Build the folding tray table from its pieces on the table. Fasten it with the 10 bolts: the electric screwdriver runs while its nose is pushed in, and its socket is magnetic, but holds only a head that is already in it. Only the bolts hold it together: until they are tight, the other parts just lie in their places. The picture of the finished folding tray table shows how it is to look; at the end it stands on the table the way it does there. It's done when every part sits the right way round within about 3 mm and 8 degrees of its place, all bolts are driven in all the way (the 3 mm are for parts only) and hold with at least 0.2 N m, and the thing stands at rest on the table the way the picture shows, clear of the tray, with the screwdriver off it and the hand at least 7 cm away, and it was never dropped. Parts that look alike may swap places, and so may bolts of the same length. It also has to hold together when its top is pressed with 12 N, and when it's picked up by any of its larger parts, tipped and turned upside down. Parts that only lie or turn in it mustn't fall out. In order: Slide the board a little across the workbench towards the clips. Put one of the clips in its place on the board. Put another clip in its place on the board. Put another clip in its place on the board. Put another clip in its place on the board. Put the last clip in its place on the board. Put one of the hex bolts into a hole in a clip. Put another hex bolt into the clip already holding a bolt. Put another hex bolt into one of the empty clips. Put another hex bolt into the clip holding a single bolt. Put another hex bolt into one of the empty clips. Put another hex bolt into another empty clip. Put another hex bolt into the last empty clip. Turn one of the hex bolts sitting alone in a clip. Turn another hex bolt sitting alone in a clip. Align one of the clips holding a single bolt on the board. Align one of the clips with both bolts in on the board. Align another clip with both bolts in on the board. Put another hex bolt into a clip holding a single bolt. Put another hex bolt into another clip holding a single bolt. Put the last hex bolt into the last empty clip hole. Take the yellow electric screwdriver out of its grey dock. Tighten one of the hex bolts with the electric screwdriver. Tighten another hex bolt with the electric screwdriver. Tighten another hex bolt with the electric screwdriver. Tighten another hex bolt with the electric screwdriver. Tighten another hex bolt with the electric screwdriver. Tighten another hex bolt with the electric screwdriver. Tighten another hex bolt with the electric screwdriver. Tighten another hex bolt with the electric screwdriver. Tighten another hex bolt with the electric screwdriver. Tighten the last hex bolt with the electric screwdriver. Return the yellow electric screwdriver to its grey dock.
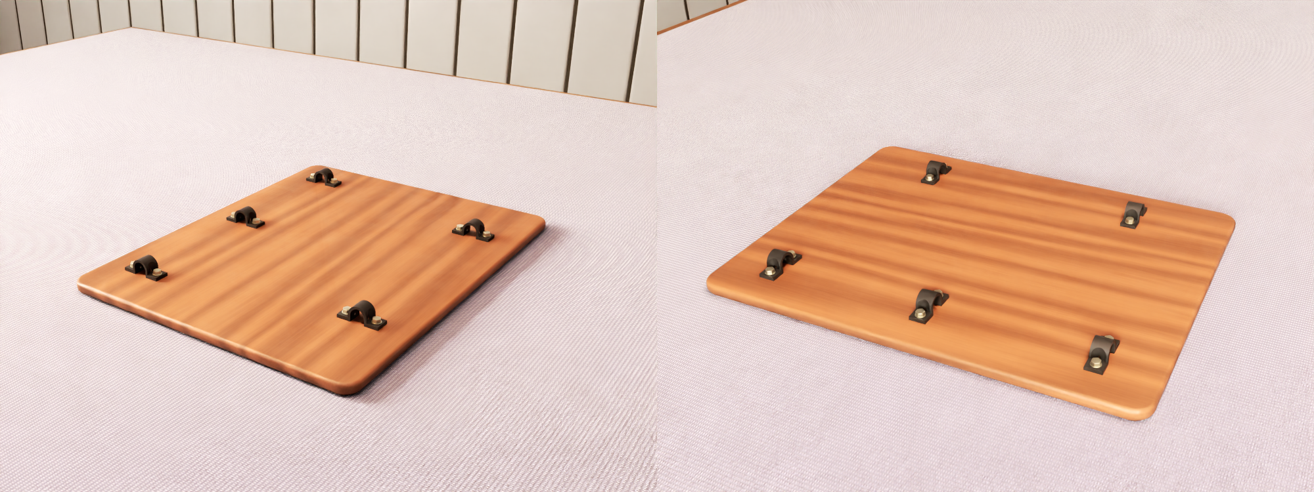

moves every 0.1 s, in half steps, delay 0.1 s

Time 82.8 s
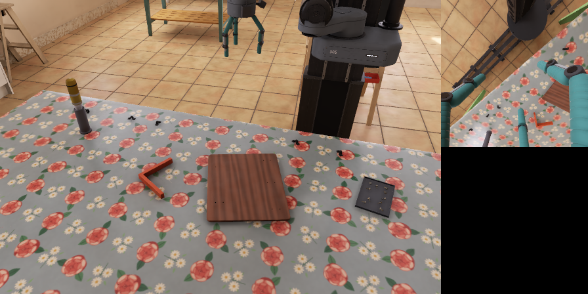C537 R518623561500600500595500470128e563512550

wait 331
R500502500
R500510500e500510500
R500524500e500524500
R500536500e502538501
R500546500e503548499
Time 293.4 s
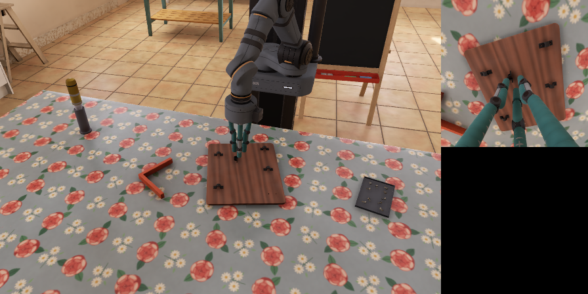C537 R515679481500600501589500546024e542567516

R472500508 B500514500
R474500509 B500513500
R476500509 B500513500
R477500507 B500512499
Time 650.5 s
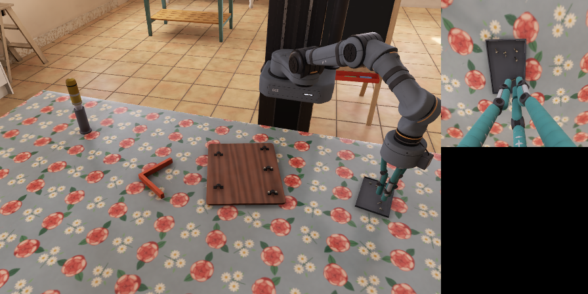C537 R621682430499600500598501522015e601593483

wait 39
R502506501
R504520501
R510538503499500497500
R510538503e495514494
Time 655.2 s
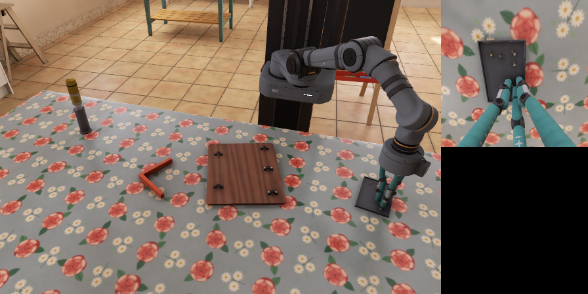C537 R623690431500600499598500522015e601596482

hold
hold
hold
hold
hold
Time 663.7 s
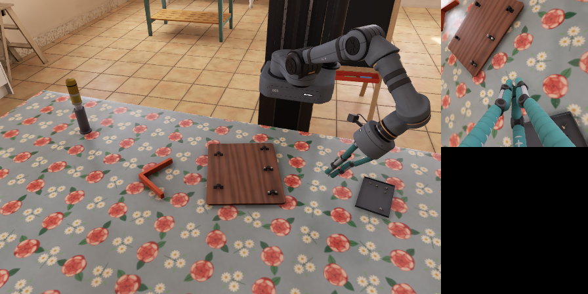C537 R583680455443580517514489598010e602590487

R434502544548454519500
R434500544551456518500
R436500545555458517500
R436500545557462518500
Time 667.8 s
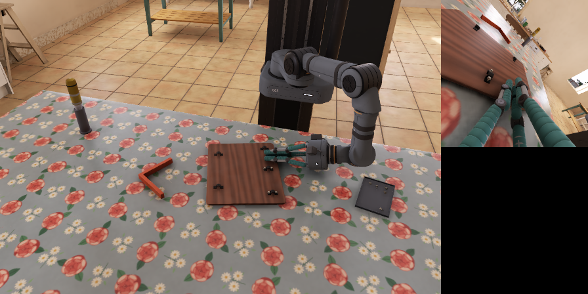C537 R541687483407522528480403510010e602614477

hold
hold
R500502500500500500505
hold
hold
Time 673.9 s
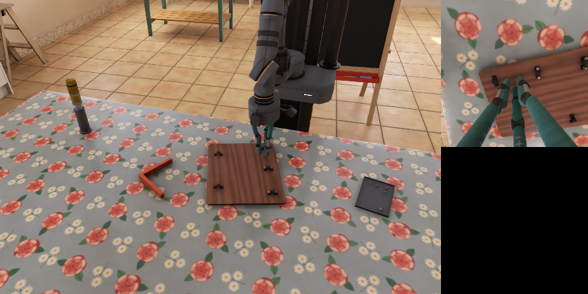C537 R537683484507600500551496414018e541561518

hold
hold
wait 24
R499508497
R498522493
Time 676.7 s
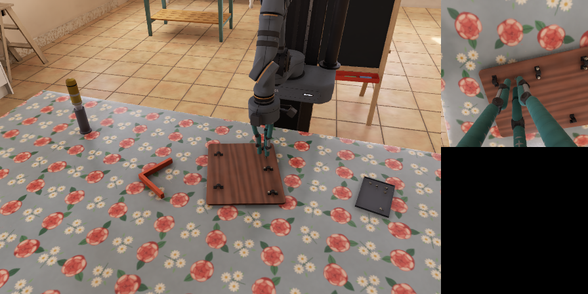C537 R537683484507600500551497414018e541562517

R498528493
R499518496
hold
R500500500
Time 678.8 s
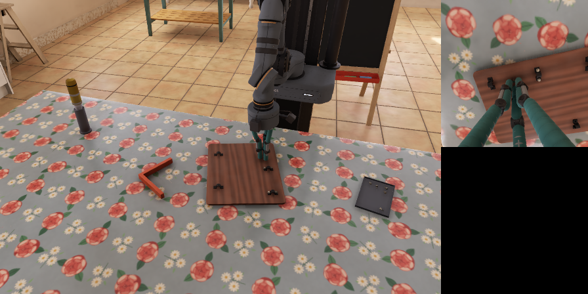C537 R537687483507600500551496414010e540564514

hold
hold
hold
hold
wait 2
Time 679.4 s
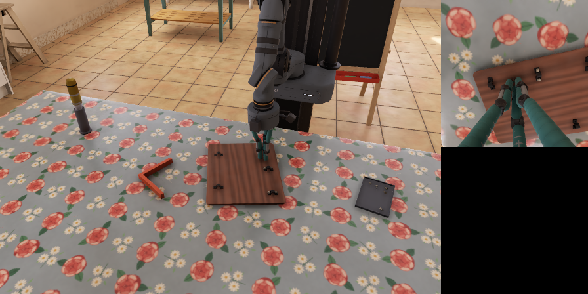C537 R537687483507600500551496414010e540564514

hold
hold
R500498500
R500490500
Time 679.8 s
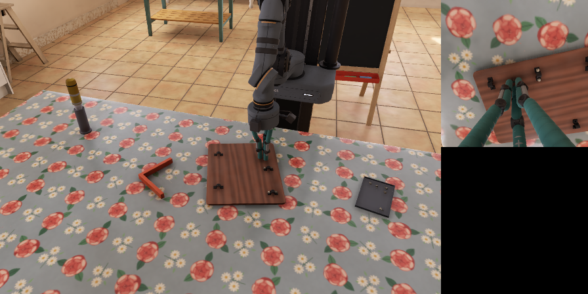C537 R537687483507600500551496414010e540564514

R501480503
R498476520
R493478542
R489486555
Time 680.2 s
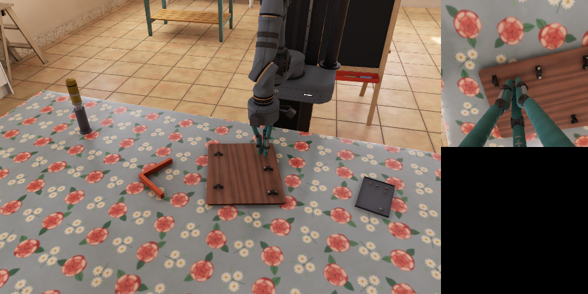C537 R536682489507600500551496414010e541561520

R490496558
R494502544
R495502530
R497502516
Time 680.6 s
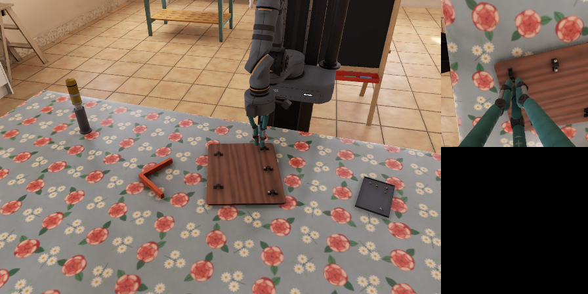C537 R534682498507600500551496414010e540559527

hold
R500500500502500501500
hold
hold
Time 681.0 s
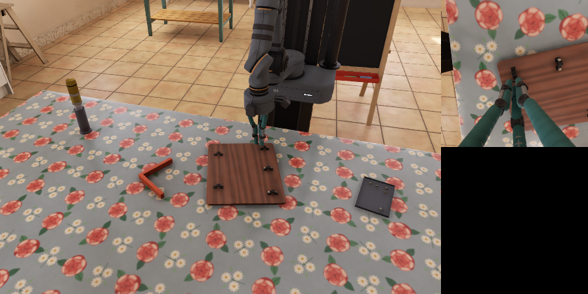C537 R534682498507600500551497414010e540559527

hold
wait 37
R500504500
R501512498
R501522498499500502500
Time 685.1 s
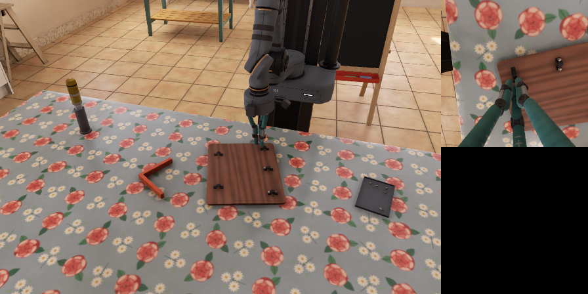C537 R534683498507600500551497414010e539559526

R501522498
hold
hold
hold
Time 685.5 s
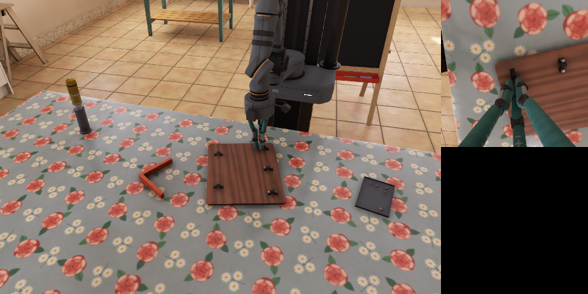C537 R534686497506600500551497414010e539560523

hold
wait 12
R501500498502500501500
hold
hold
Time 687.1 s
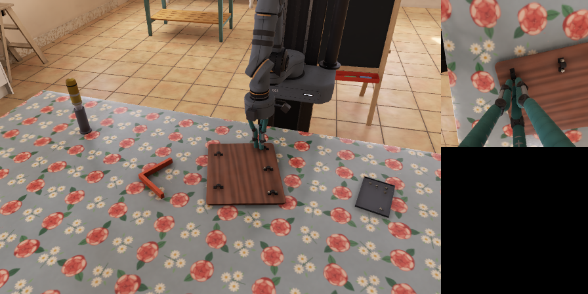C537 R534686497506600501551498414010e539560523

hold
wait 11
R500502500
R500506500
R500508500e502510501
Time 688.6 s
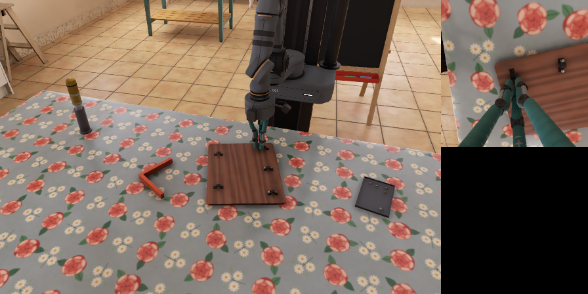C537 R534687497506600501551498414010e539560522

R500506500
hold
hold
hold
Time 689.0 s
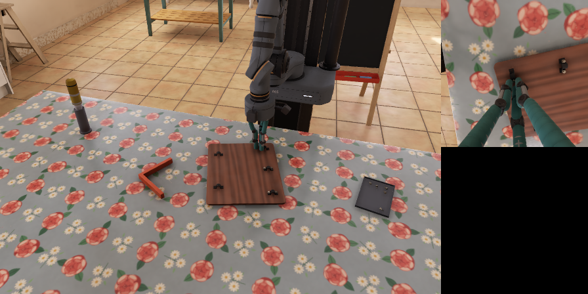C537 R534687497506600501551498414009e539561523

hold
hold
hold
hold
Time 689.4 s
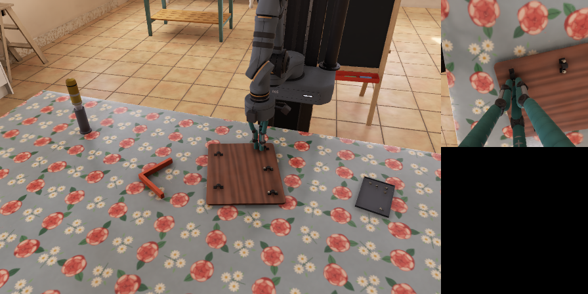C537 R534687497506600501551498414009e539561523

hold
hold
hold
R500500500500500500508
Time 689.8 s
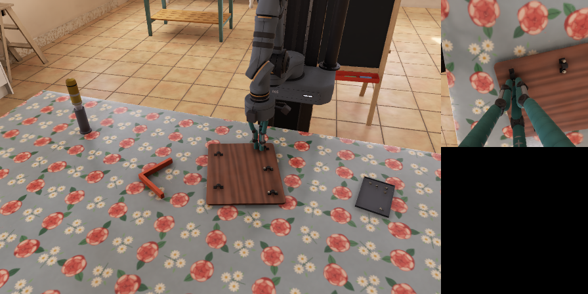C537 R534687497506600501551498414010e539561523

hold
hold
hold
hold
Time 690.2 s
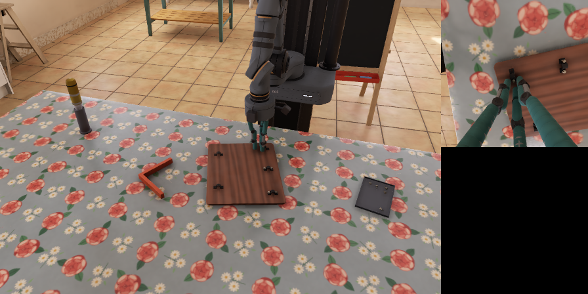C537 R534687497506600501551498414018e539561523

hold
hold
hold
hold
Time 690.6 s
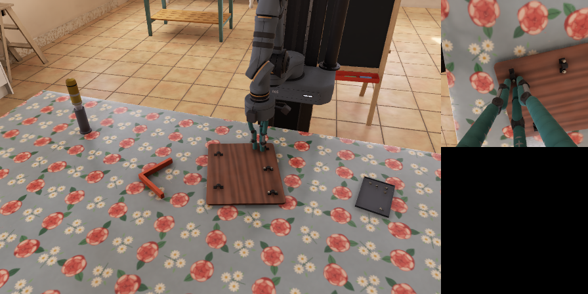C537 R534687497506600501551498414018e539561523

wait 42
R500490500
R503476499
R521472488500504500500
R544474472500508500497
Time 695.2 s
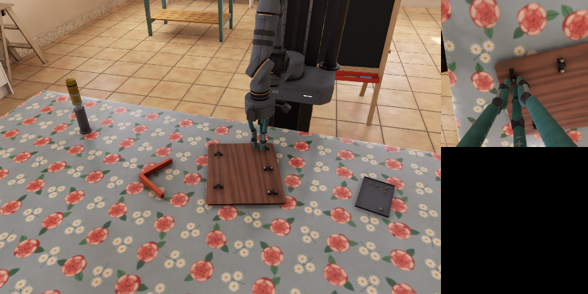C537 R535684497506600501550498414018e542560526

R568482456501510503500
R585492451501512503500
R593498445501516503500
R593498443500516500500
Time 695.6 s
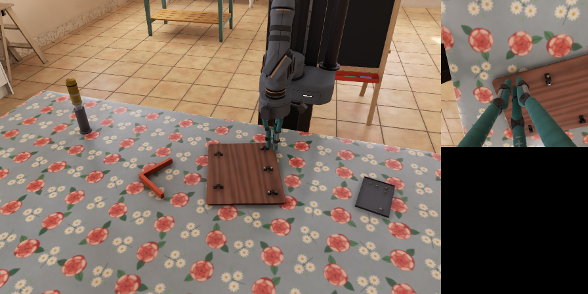C537 R550681488504600501543499410015e554560521

R591498445500514500500
R590500449500514500500
R591502445499516502500
R590506442497516501500
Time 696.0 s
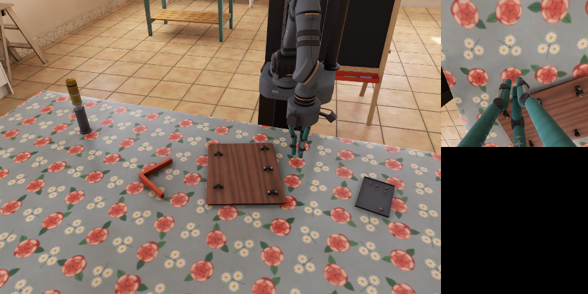C537 R573681474502600501531501405015e567563512

R590506442498516499500
R591504443498514499500
R593502445497514501500
R595500446497516501500
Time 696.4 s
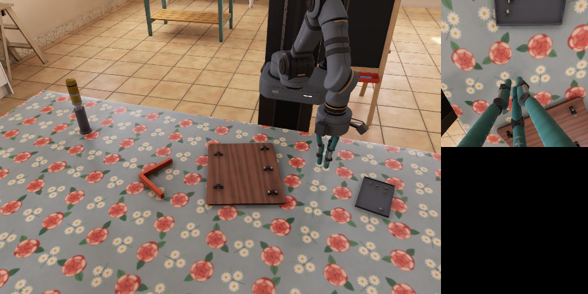C537 R590682464502600501521500402015e581568504

R590500447500516500500
R586500445500514500500
R584502445497514501500
R588504448497514501500
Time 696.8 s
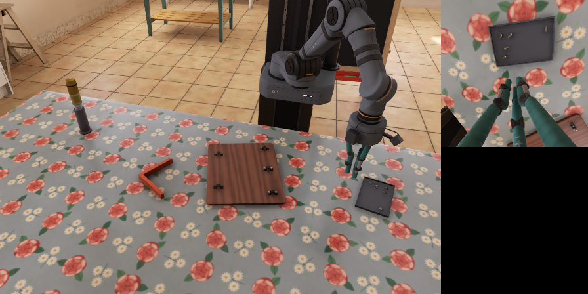C537 R612682451500600501508501400015e594576496

R578504453498512499500
R562502457498510499500
R542500467496508499500
R530500478
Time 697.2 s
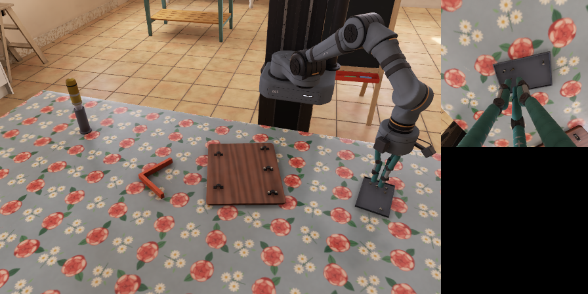C537 R626682442499600501499501400015e603585491

R516500488498502499500
hold
hold
R500500500
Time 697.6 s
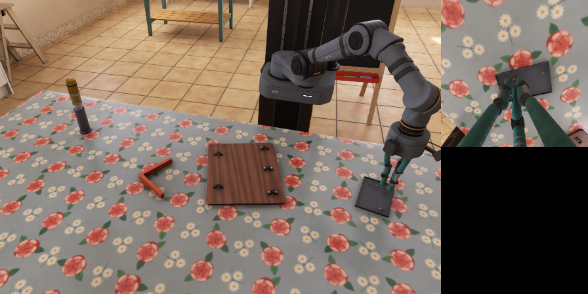C537 R628682441500600500498500400015e605587490

hold
hold
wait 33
R501504498
R501518496
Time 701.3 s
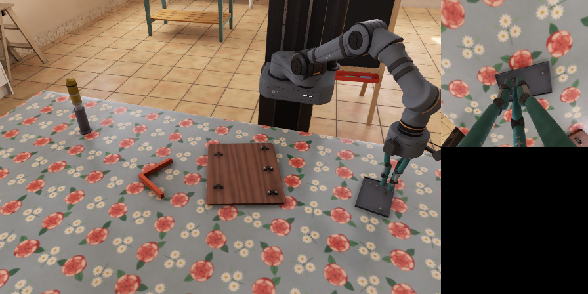C537 R628683440500600500499500400015e605587490

R500538492498500499500
R500544492e496524486
R499526496
R501506498
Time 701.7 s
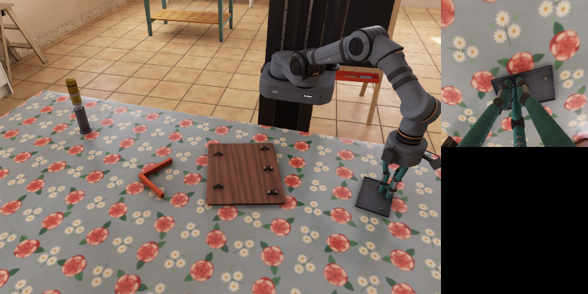C537 R628690439500600499499499400015e605591487

hold
hold
hold
hold
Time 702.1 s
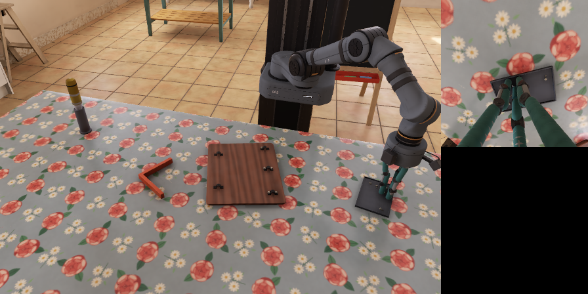C537 R628690439500600499499499400015e605591488

hold
hold
hold
R500500500500500500493
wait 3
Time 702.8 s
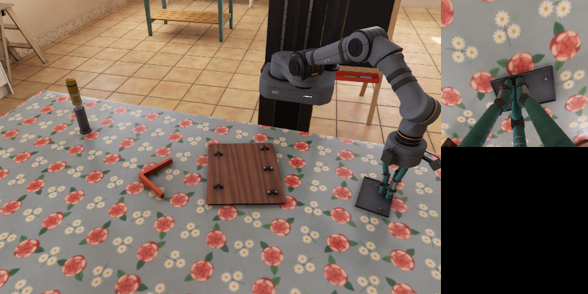C537 R628690439500600499499499400010e605591488

hold
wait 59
R498492499
R498480499
R491468503501490503500
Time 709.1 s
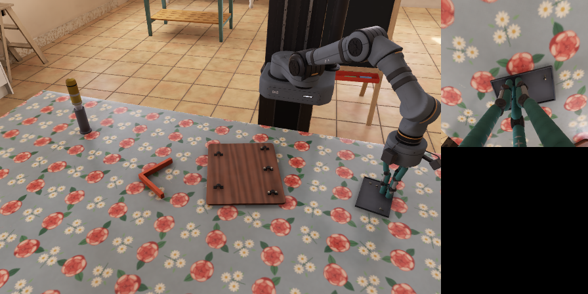C537 R628687439500600499499499400010e604590488

R482458509504474508500
R470464516507458513500
R462480520508444515500
R457492524512438516500
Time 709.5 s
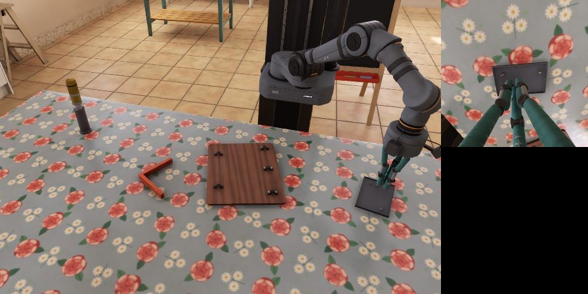C537 R621681443490600502533505406010e603587490

R457496524515434517500
R457498524517434518500
R454502525520434517500
R452502525522436515500
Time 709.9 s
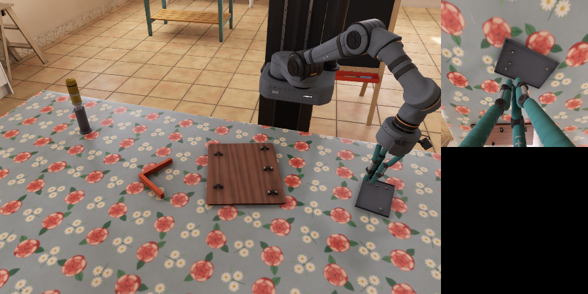C537 R613680447478597506568520430010e603586491

R453502523524436516500
R455502524527438515500
R455500522529438513500
R454500521532438512500
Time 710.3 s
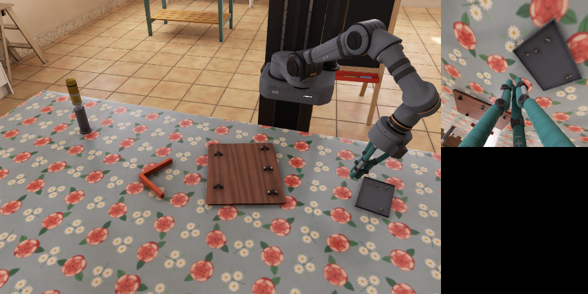C537 R601680452462592511590540480010e604587491

R455502524534440511500
R456502526536442511500
R454500527539442510500
R454498527539442508500
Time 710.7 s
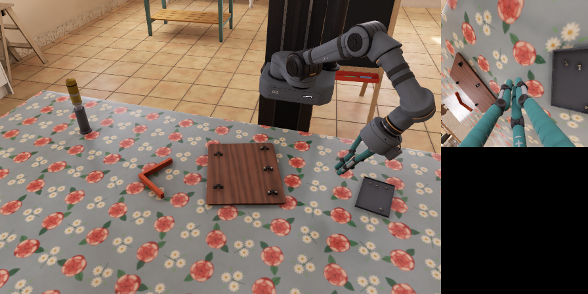C537 R591680458449585516584545531010e604588490

R452498525541444509500
R455500524543446509500
R455504524546448508500
R453502523548450507500
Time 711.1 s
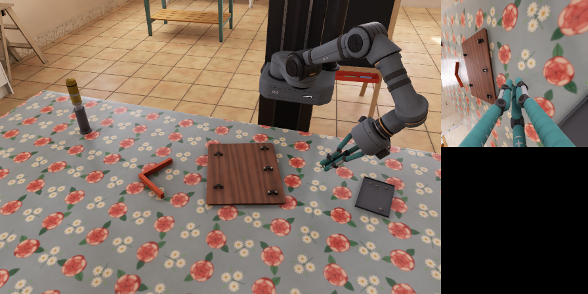C537 R583681462438577518563534569010e605589490

R452498520551452505500
R452498520551454505500
R454498521553454506500
R455498522555456505500
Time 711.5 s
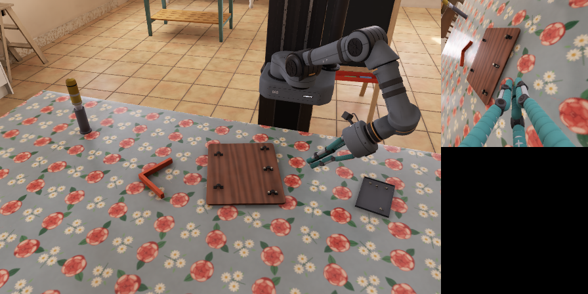C537 R572680467428566522532504595010e604591488

R457500522556458503500
R455500522558460503500
R453500523560462504500
R453500523560466502500
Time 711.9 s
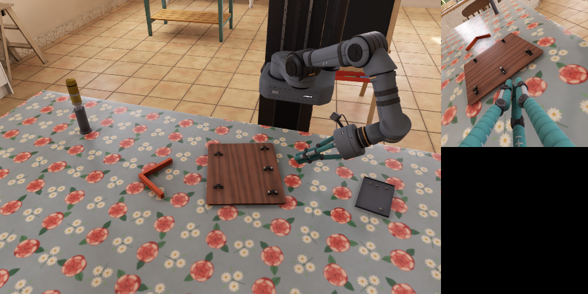C537 R562680471419553525504463593010e605595486

R453502523560468502500
R452500520563468501500
R454500521565470501500
R455500522565474501500
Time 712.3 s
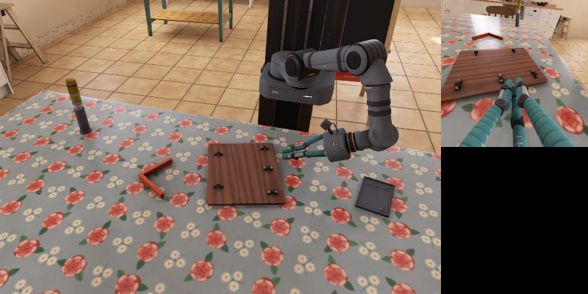C537 R551680476412538527484421559010e604600482

R457500522565476501500
R462502522559480500500
R466506521552486500500
R472512516542490501500
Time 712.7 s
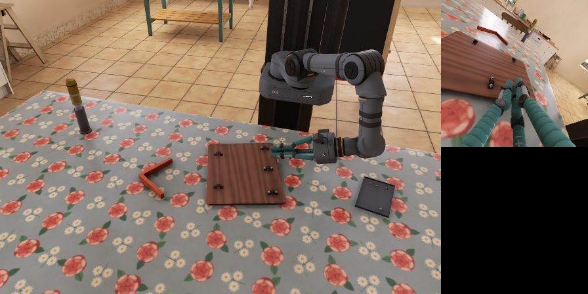C537 R543681480408527528479405523010e602607479

R480518510527492500500
R487520507515496498500
R495520503
R500516500
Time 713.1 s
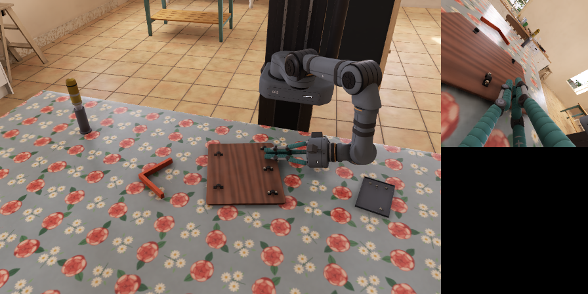C537 R540685482407523529479403508010e602612477

R502508501
hold
hold
hold
hold
